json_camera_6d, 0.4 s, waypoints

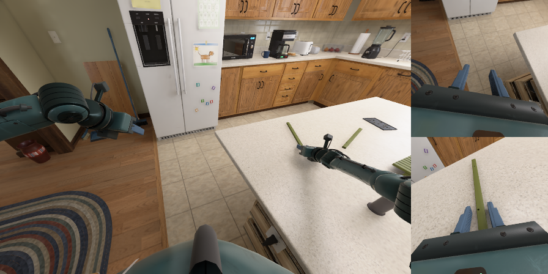R 543 56 761, 13 -18 98, 99 9 -11, 36. L -247 -22 467, 11 20 97, 98 11 -14, 45. Base. Head 0 39. Camera 536, 0 -78 -63
{"right": {"position": [0.543, 0.056, 0.761], "rotation": [0.066, -0.980, -0.190, 0.990, 0.089, -0.113], "gripper": 0.036}, "left": {"position": [-0.247, -0.022, 0.467], "rotation": [0.132, -0.973, 0.187, 0.985, 0.107, -0.137], "gripper": 0.045}, "base": [0.000, 0.000, 0.000], "head": [0.001, 0.679]}

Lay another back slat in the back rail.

{"right": {"position": [0.543, 0.057, 0.762], "rotation": [0.066, -0.980, -0.190, 0.990, 0.088, -0.114], "gripper": 0.014}, "left": {"position": [-0.247, -0.022, 0.467], "rotation": [0.132, -0.973, 0.187, 0.985, 0.107, -0.137], "gripper": 0.045}, "base": [0.000, 0.000, 0.000], "head": [0.001, 0.679]}
